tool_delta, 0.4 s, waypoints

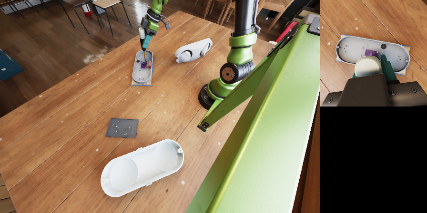R -94 373 616, -45 88 -16, -33 0 94, 34. Camera 527, 0 88 47, 100 0 0

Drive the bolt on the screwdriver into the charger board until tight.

R497500503500500500466
